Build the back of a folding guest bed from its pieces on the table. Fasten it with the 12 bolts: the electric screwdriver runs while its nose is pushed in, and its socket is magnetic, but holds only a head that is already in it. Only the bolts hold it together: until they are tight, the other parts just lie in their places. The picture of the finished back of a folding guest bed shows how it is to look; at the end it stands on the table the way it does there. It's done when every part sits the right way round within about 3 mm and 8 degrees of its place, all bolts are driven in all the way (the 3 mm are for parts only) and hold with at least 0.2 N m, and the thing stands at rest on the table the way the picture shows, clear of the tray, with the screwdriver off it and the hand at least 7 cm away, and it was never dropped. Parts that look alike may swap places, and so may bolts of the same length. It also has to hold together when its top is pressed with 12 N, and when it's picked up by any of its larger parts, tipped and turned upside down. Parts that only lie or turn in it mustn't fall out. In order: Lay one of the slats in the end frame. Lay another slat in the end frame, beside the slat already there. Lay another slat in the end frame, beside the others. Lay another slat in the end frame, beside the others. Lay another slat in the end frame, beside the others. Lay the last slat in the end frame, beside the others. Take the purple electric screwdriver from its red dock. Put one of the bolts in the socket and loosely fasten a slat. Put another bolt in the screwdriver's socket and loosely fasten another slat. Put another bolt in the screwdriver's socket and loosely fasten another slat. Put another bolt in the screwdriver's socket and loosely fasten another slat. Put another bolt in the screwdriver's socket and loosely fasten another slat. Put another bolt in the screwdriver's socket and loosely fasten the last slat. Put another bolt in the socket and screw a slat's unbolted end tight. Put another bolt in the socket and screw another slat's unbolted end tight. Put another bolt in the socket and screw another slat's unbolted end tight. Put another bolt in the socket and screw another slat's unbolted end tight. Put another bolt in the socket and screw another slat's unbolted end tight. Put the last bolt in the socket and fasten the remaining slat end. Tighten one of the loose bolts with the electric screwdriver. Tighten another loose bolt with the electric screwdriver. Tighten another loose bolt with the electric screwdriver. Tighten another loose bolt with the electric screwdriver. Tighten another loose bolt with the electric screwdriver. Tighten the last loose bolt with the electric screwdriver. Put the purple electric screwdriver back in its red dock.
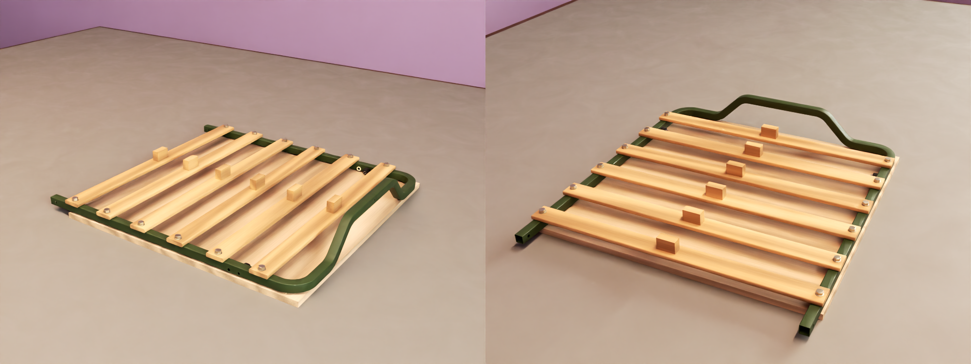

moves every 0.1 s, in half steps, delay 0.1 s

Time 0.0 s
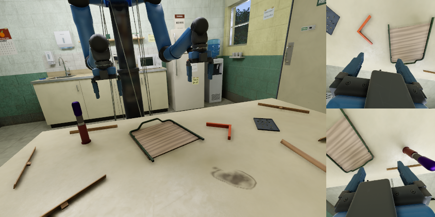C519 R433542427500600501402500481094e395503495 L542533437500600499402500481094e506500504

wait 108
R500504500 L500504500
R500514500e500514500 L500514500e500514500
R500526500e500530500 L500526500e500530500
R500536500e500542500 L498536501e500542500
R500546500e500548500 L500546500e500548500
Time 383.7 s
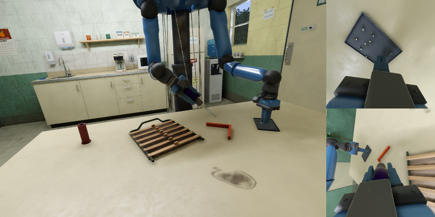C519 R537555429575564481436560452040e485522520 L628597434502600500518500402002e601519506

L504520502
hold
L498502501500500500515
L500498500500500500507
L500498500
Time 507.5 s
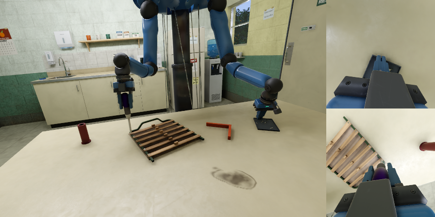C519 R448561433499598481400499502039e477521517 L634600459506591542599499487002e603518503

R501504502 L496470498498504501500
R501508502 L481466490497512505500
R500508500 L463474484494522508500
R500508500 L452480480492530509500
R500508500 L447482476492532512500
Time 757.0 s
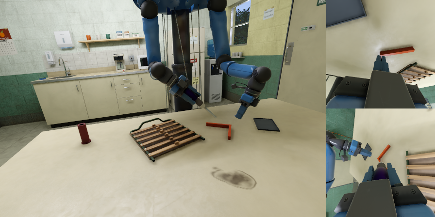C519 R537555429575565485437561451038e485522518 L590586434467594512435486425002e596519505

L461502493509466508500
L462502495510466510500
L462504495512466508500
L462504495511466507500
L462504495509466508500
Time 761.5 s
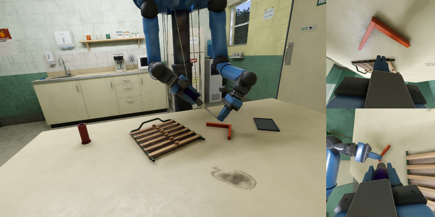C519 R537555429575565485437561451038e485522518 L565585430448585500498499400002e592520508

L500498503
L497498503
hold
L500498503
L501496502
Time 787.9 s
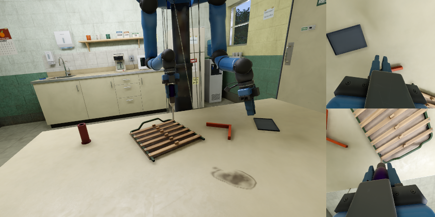C519 R509560466502599484401500484038e478512550 L600577421518596480427499431011e591511511

R498510501
R498510501
R498508501
R498510501
hold
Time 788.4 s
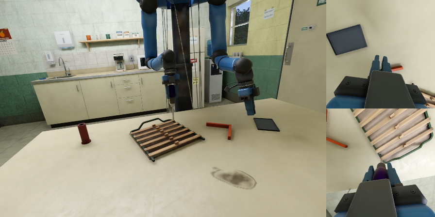C519 R509561466502599484401500484038e478512550 L600577421518596480427499431011e591511511

R498510501
R498512501
hold
R498512501
hold
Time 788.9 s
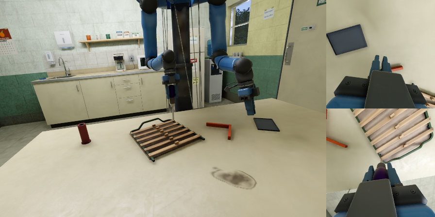C519 R509561466502599484401500484038e478512550 L601577421518596480427499431011e591511511

R498514501
hold
hold
hold
hold
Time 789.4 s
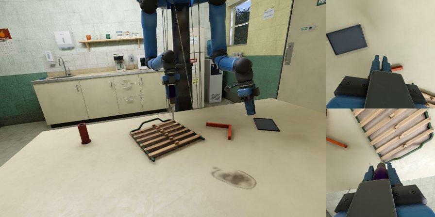C519 R509562466502599484401499484038e478512550 L601577421518596480427499431011e591511511

hold
hold
hold
hold
hold
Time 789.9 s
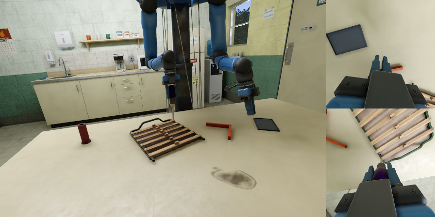C519 R509562466502599484401499484038e478512550 L601577421518596480427499431011e591511511

hold
hold
hold
hold
hold
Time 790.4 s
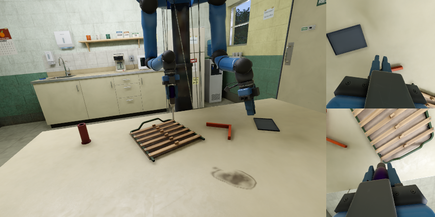C519 R509562466502599484401499484038e478512550 L601577421518596480427499431011e591511511

hold
hold
hold
R498508501
hold
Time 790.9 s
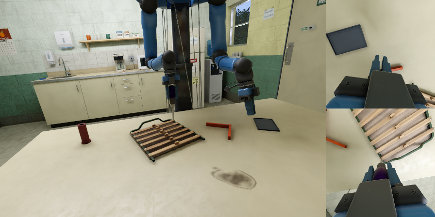C519 R509562466502599484401500484038e478512550 L601577421518596480427499431011e591511511

hold
hold
hold
hold
hold
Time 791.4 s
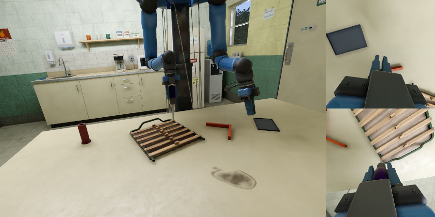C519 R509562466502599484401499483038e478512550 L601577421518596480427499431011e591511511

hold
hold
hold
R498504501
R498502501
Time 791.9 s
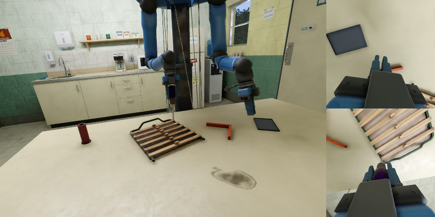C519 R509562466502599484401500484038e478512550 L601577421518596480427499431011e591511511

R498500501
R498498501
R498498501
hold
hold
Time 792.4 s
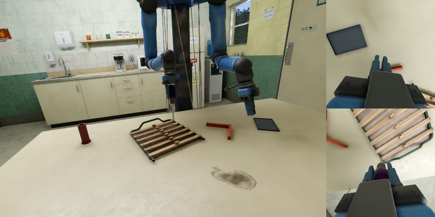C519 R509561466502599484401500484038e478512550 L600577421518596480427499431011e591511511

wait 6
R497502500
R493502498505500496500
R488500495505500491500
R484502493507500486500
R480502488510500484500
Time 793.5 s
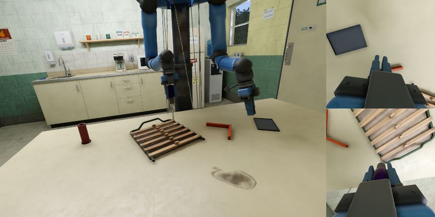C519 R507561465506599486401504484038e479512550 L600577421518596480427499431011e591511511

R476504486513500481500
R472506484513500479500
R469508484514500476500
R469510484514500476500
R472510484512500477500
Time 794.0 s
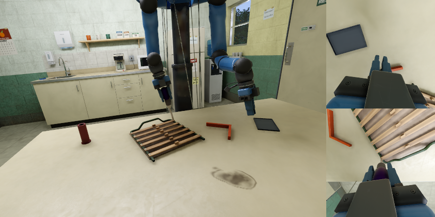C519 R500563461526597498404525486038e483513543 L600577421518596480427499431011e591511511

R477510488510502481500
R489504493505500491500
R497496497
R500492500
R499490498
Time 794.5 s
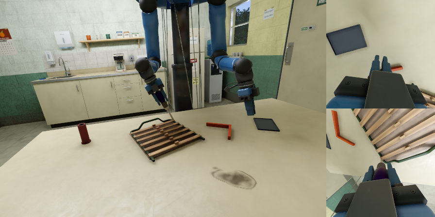C519 R496564459539592505409540488038e484514535 L600577421518596480427500431011e591511512

R496488498
R493484495
R492480491
R494480489
hold
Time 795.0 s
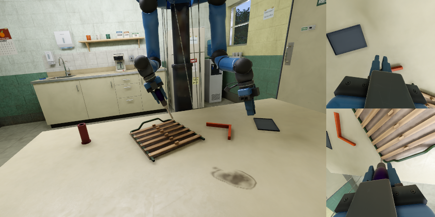C519 R494561457539592505409539488038e483514534 L600577421518596480427499431011e591511511

hold
hold
hold
hold
hold
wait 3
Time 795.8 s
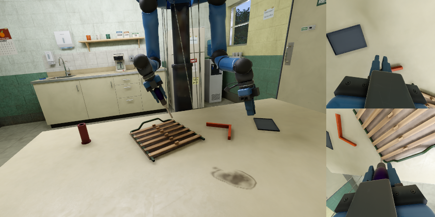C519 R494560457539592505409539488038e483514533 L600577421518596480427499431011e591511511

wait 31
R497496500
R482490491498500504500
R463484484496500508500
R442474473493500514500
R427468465491502518500
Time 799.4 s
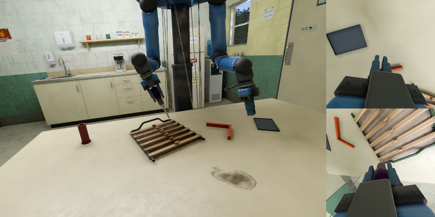C519 R489558454535594503407535487038e483514531 L600577421518596480427499431011e591511511

R416468458489502522500
R411472452488500523500
R410486450488500523500
R411502452488500523500
R418512457489500522500
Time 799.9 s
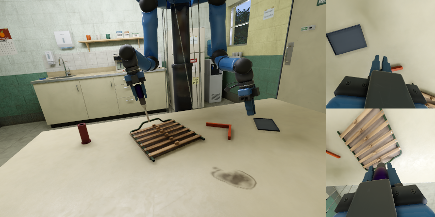C519 R465552441516598492402515485038e479513521 L600577421518596480427499431011e591511511

R427516462490500519500
R446512472491500515500
R463504481496500511500
R481500492498500507500
hold
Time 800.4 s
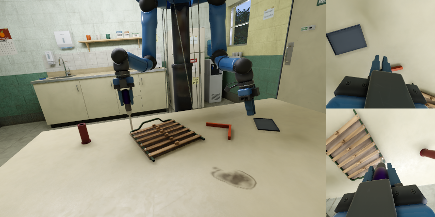C519 R450556432503599485401500485038e476511515 L600577421518596480427499431011e591511511

hold
hold
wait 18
R500500503
R497506505
R495510507
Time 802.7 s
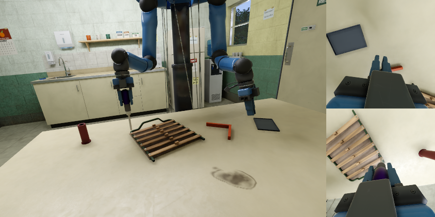C519 R450556432502599485401500484038e476511516 L600577421518596480427499431011e591511511

R498510504
R500510503
R501508502
R501506502
R503504500
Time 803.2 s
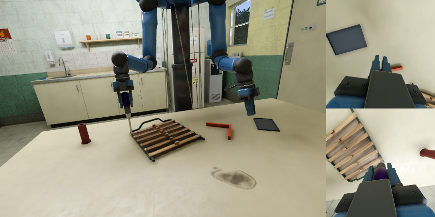C519 R449559433502599485401500484038e476512517 L600577421518596480427499431011e591511511

R503504500
R501504502
R500506503
R500508503
R500510500
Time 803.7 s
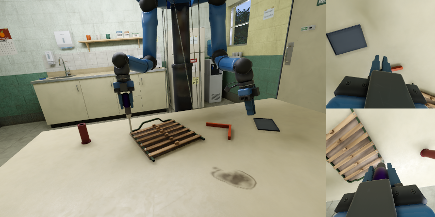C519 R450560433502599484401500484038e476512517 L601577421518596480427499431011e591511511

R500510500
R500508500
R500508500
hold
R498510501
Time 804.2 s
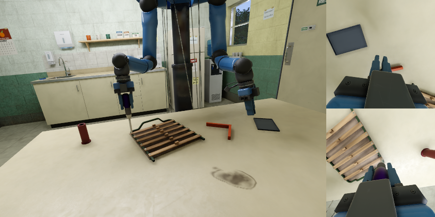C519 R450561433502599485401500484038e476512516 L601577421518596480427499431011e591511511

R500508500
R500510500
R500510500
R500510500
R500510500
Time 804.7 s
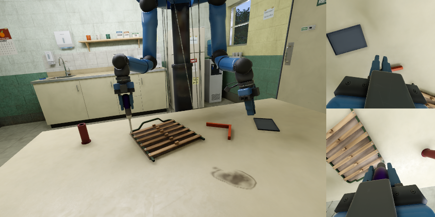C519 R450562433502599485401500484038e476512517 L601577421518596480427499431011e591511511

hold
R498510501
hold
hold
hold
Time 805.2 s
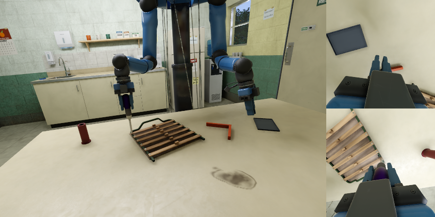C519 R450562433502599485401500484038e476512517 L601577421518596480427499431011e591511511

hold
hold
R500508500
hold
hold
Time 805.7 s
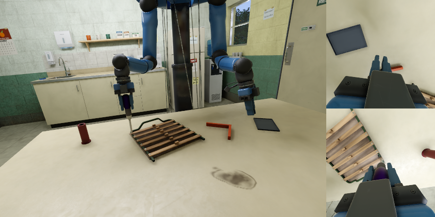C519 R450562433502599485401500484038e476512517 L601577421518596480427499431011e591511511

hold
hold
hold
hold
hold
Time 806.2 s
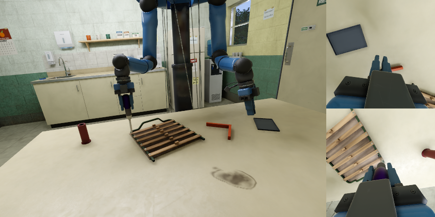C519 R450562433502599485401500484038e476512517 L601577421518596480427499431011e591511511

hold
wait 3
R500506500
R500502500
R500500500
R498498501
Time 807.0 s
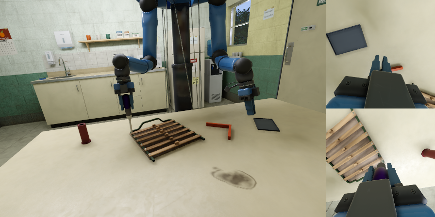C519 R450562433502599485401500484038e476512517 L601577421518596480427499431011e591511511

R498498501
hold
R500500500
hold
hold
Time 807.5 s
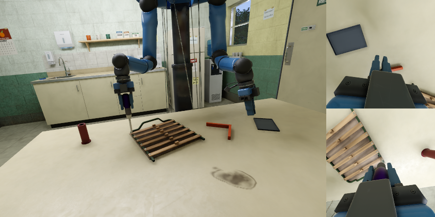C519 R450561433502599485401500484038e476512517 L600577421518596480427499431011e591511511

hold
hold
hold
hold
hold
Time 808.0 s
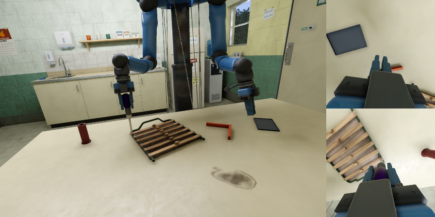C519 R450561433502599485401500484038e476512517 L600577421518596480427499431011e591511511

R503500500500500503500
R510500500499500508500
R517500502499500514500
R521500503497500518500
R525502502497500521500
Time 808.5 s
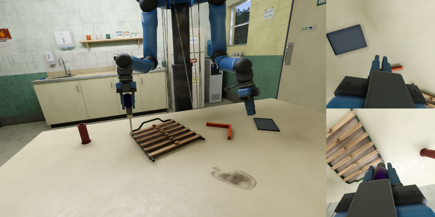C519 R452561434496599484401494484038e478512519 L600577421518596480427499431011e591511511

R528504503498500525500
R530508501497500528500
R533510502497500528500
R531512503496500527500
R528512503498498525500
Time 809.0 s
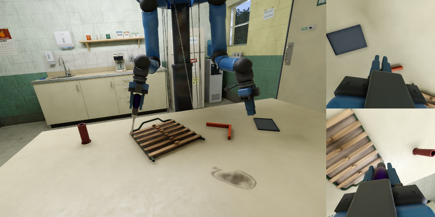C519 R460563434472594482406470485038e483513525 L601577421518596480427499431011e591511511

R517508502498498517500
R506502501
R500496500
R500494500
R503488500
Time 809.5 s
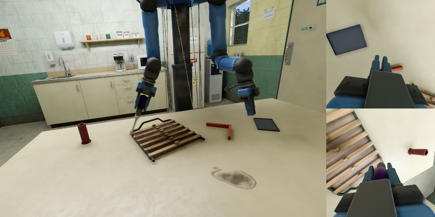C519 R464564435461590480411458485038e484513527 L600577421518596480427499431011e591511511

R506484498
R497482490500500500500
R483482480499500496500
R473482470501500486500
R468482464502500475500
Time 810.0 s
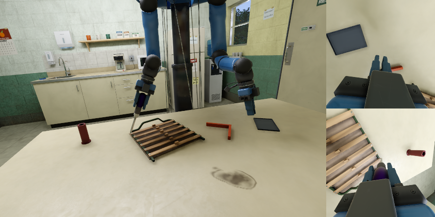C519 R463561433462590479410459485038e484513525 L601577421518596480427499431011e591511511

R469482466503500469500
R477484472505500468500
R483486480503500469500
R487486485503500472500
R492488491502500477500
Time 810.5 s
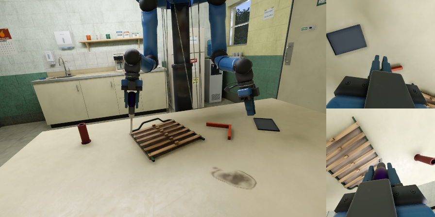C519 R457557424489598483402487484038e479511512 L600577421518596480427500431011e591511511

R496492493500500484500
R497494497501502492500
R499496498
R501498502500500500500
R501498502
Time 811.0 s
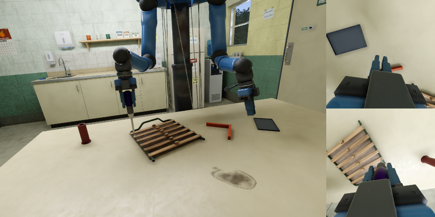C519 R455556422502599485401500485038e475509507 L600577421518596480427500431011e591511511

hold
hold
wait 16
R501502504
R499508508
R499510508
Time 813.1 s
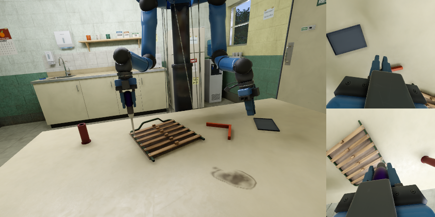C519 R455556422502599485401500485038e476509508 L600577421518596480427499431011e591511511

R500510503
R500508500
R500506500
R500504500
R500504500
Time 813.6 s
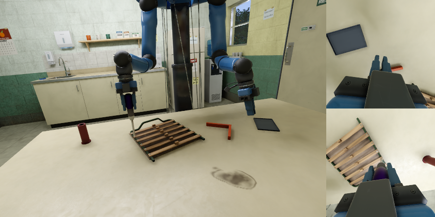C519 R455559423502599485401500485038e476510509 L600577421518596480427499431011e591511511

R500504503
R500504503
R501506502
R500508500
R500510500
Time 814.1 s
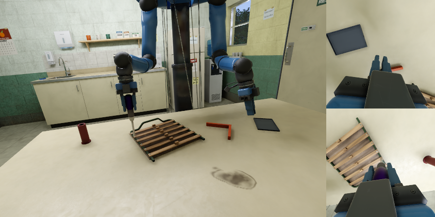C519 R455560423502599484401500485038e476510509 L601577421518596480427499431011e591511511

R500510500
hold
R500508500
R500508500
R500508500
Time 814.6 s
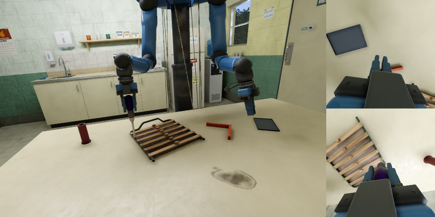C519 R455561423502599485401500485038e476510509 L601577421518596480427499431011e591511511

R500510500
R500512500
hold
R500510500
hold
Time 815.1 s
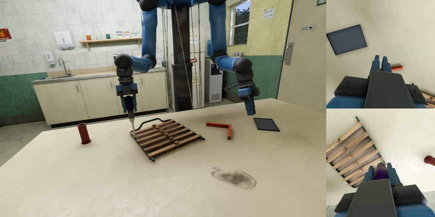C519 R455562423502599485401500485038e476510509 L601577421518596480427499431011e591511511

R500510500
hold
hold
hold
hold
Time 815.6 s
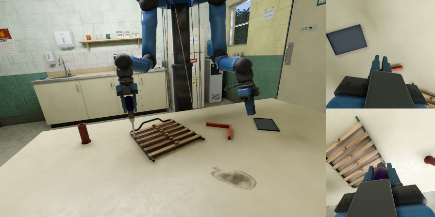C519 R455562423502599485401500485038e476510509 L601577421518596480427499431011e591511511

hold
hold
hold
hold
hold
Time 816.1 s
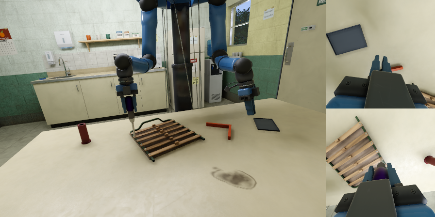C519 R455562423502599485401500485038e476510509 L601577421518596480427499431011e591511511

R499508498500500500490
R499508498499502498490
R499508498497502500490
hold
hold
